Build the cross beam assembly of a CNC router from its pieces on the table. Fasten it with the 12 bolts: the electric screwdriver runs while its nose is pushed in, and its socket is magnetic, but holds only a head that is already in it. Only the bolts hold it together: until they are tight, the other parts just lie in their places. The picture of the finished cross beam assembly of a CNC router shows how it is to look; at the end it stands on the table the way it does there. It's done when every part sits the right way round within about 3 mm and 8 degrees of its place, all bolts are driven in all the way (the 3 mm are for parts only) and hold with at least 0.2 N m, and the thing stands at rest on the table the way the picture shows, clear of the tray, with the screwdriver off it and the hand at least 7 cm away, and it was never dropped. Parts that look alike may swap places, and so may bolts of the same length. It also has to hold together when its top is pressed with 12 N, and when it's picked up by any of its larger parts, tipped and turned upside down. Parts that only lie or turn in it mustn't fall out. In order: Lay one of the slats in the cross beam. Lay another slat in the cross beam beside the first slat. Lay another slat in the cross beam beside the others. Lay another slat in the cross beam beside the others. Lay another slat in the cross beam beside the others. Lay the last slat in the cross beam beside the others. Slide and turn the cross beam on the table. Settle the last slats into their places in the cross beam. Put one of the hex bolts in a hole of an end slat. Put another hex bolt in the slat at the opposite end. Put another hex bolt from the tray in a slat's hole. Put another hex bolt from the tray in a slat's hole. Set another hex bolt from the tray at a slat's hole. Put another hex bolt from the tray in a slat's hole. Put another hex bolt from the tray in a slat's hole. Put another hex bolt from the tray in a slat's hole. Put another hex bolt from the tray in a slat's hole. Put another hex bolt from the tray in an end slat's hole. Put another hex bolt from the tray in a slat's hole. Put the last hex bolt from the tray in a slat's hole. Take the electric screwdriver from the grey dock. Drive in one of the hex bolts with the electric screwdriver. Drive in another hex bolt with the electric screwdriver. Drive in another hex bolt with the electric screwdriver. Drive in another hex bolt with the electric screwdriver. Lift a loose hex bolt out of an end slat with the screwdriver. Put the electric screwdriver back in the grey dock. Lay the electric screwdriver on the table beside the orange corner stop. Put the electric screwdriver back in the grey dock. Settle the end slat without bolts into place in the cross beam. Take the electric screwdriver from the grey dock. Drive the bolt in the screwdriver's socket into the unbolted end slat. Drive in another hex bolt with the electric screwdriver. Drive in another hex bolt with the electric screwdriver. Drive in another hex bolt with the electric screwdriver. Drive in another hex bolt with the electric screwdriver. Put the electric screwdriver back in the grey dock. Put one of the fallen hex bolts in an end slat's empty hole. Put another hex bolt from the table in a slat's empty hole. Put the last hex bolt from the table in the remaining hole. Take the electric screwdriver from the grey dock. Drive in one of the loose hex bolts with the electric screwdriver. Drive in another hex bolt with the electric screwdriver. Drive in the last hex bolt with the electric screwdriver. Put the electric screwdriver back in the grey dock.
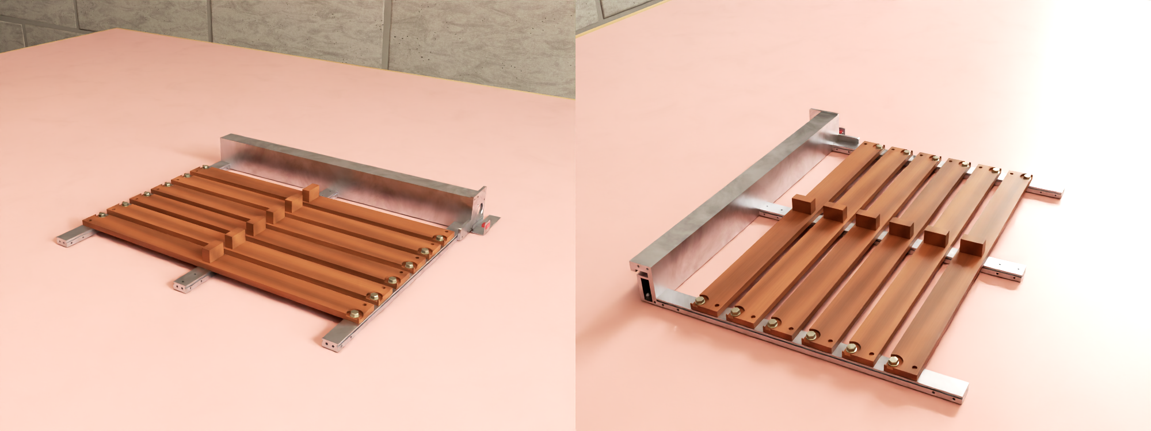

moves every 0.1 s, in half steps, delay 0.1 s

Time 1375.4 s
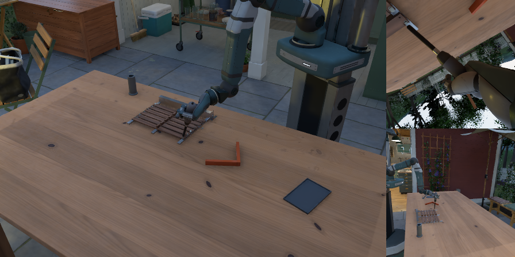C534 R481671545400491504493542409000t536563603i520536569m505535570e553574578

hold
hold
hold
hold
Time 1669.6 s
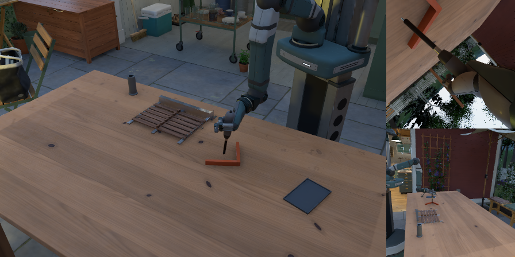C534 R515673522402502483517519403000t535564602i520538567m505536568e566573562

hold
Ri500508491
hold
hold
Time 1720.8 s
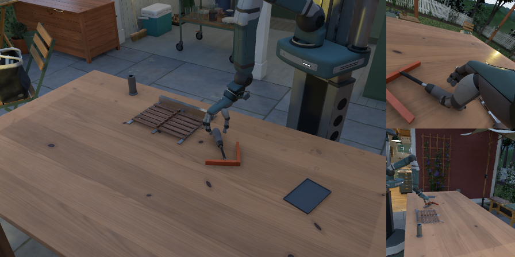C534 R524702554504594466401500490041t515519624i521575626m504575626e556565582

hold
hold
hold
hold
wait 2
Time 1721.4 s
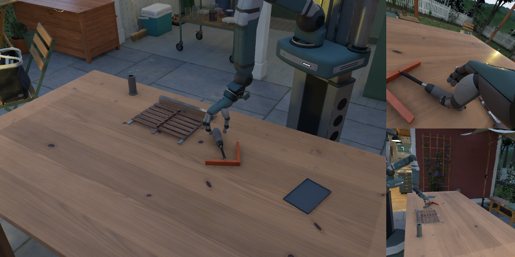C534 R524702554504594466401500490041t515519624i521575626m504575626e556565582

hold
hold
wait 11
R500492496
R499478489500498500500
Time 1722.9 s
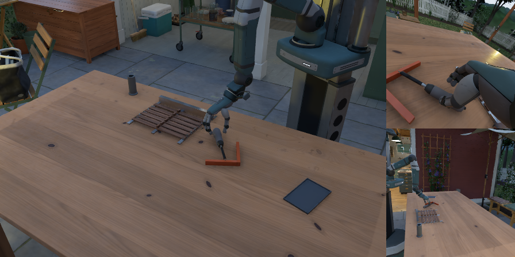C534 R524702554504594466401500490041t515519624i521575626m504575626e556565582

R499474473500494500500
R504484448500488500500
R504492427500486500500
R509496420500484500500
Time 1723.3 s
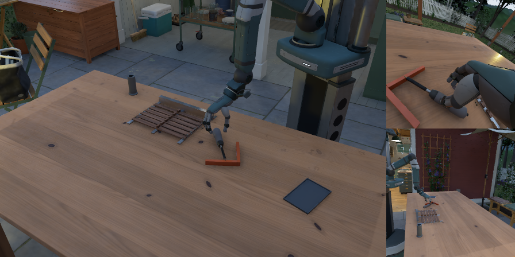C534 R524697548505594466401500485041t515519624i521575626m504575626e559562580

R513496423500484500500
R513496432500486500500
R513498441500488500500
R512500450498490501500
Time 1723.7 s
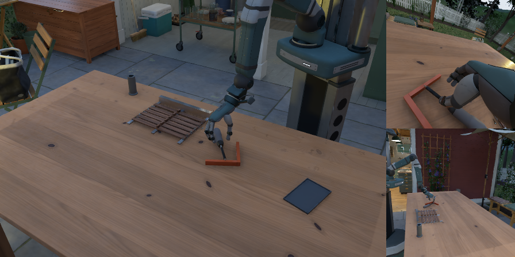C534 R526697530509594467404500473041t515519624i521575626m504575626e565563572

R509500466498494501500
R505498484
hold
R502500499
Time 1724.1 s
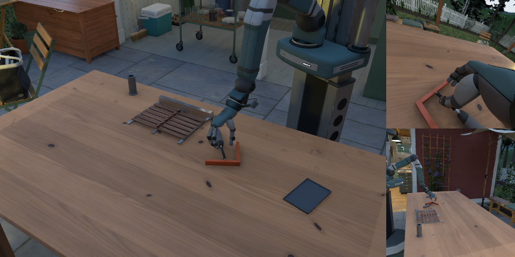C534 R528697524510594467405500469041t515519624i521575626m504575626e566564570

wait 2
Rt500499500i499501500m500500499
Rt500492501i498509501m500491495
Rt500482501i497517501m501474477
Rt500477500i495524499m502473463
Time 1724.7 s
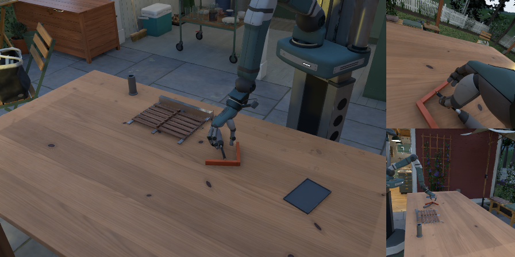C534 R528697524510594467405499469043t515517625i520578626m504572624e566564569

Rt501478498i496521497m503482460
Rt500485497m501493476
Rt500493498m500498487
Rm500499494
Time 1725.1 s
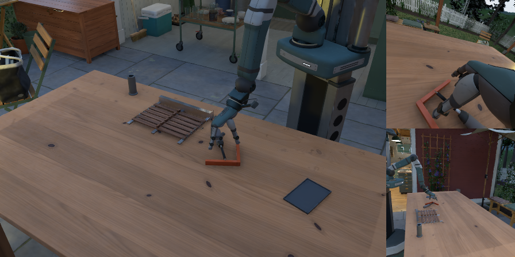C534 R528697524510594467405500469069t515491624i516604624m506544580e566564569

hold
hold
R500508500t500510501i500496501
R500524500
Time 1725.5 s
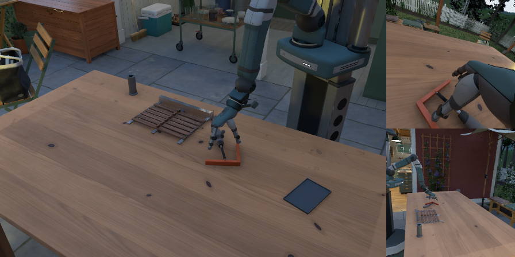C534 R528697524510594467405499469071t515488623i516605624m506543574e566564569

R501530502t500508501i500495501
R501526502t500506500i500493500
R501518502t500506500i500493500
Rt500506500i500494500
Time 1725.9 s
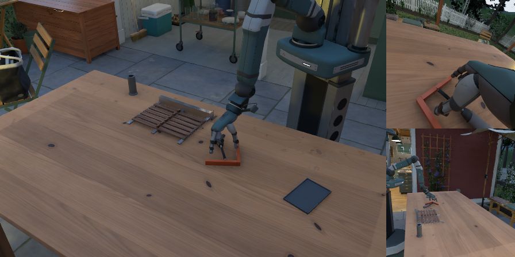C534 R528702524510594467405500469057t515499624i516598625m506543574e564568568

Rt500506500i500493500
R498500501t500506500i500493500
R500500500502500499500t500506500i500494500
R500500500t500505500i500494500
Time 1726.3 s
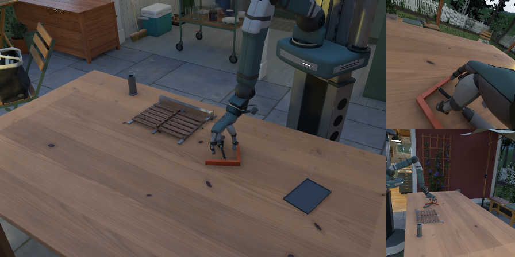C534 R528703524510594467405500469043t515507624i516588625m506543574e564569567

Rt500505500i499494500
Rt500504500i499494500
Rt500503500i500494500
Rt500503500i500495500
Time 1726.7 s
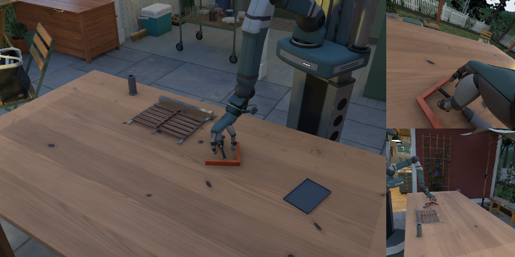C534 R528703524511594468405500469035t515512624i515582625m506543574e564569567

Rt500503500i500495500
Rt500504500i500495500
Rt500504500i500495500
Rt500504500i500496500
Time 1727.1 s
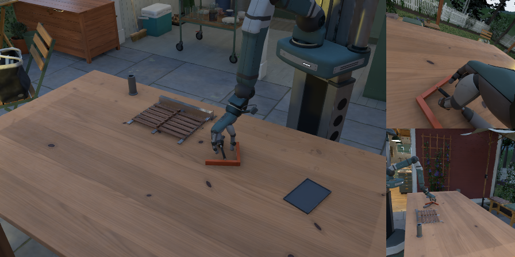C534 R528703524511594468405500469028t515516624i515575625m506543574e564569567

Rt500504500i500496500
Rt500504500i500496500
Rt500504500i500496500
Rt500504500i500496500
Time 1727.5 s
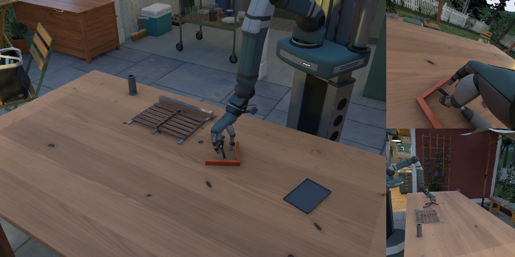C534 R528703524511594468405500469020t515521624i515570625m506543574e564569567

Rt500504500i500496500
Rt500504500i500496500
Rt500504500i500496500
Rt500504500i500495500
